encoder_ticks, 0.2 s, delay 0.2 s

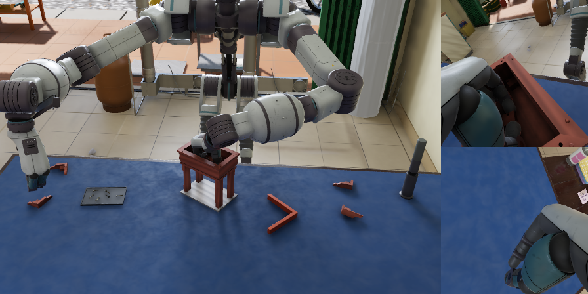R joints 105 38 -53 51 62 -92 -32, 906 -484 1032, -28 -36 -89, 76 48 -43, 0, tips 21 46 153, 25 71 155, 8 55 93. L joints 103 28 -87 91 117 -80 -71, 605 -32 892, -13 6 -99, 68 74 -4, 5, tips 24 -39 132, 27 -74 135, 8 -54 88. Torso joints 439. Base. Camera 1868 103 1803, -83 -6 -55, -7 100 0
3245,2483,1442,2623,2755,998,1685,0,21,46,153,25,71,155,8,55,93,3220,2366,1064,3089,3384,1135,1238,5,24,-39,132,27,-74,135,8,-54,88,439,0,0,2048

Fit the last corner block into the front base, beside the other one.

3245,2483,1442,2623,2755,998,1685,0,21,46,153,25,71,155,8,54,94,3223,2367,1067,3093,3388,1132,1244,0,24,-44,131,28,-69,133,8,-54,81,439,0,0,2048
